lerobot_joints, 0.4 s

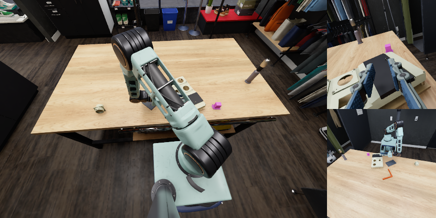R joints -35 59 1 108 -53 88 -10, 386 -17 857, -1 -98 -19, -100 1 0, 32. Torso joints 309. Base. Camera -14 129 1429, 50 -5 -87, -9 -100 0
{"j1.pos": -35.0, "j2.pos": 58.7, "j3.pos": 0.9, "j4.pos": 107.6, "j5.pos": -52.9, "j6.pos": 87.8, "j7.pos": -10.5, "grip.pos": 23, "t1.pos": 309.4, "forward.pos": 0.0, "left.pos": 0.0, "turn_left.pos": 0.0}

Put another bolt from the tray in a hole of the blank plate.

{"j1.pos": -35.1, "j2.pos": 60.5, "j3.pos": 0.9, "j4.pos": 106.8, "j5.pos": -52.9, "j6.pos": 87.3, "j7.pos": -9.7, "grip.pos": 23, "t1.pos": 309.4, "forward.pos": 0.0, "left.pos": 0.2, "turn_left.pos": 0.0}
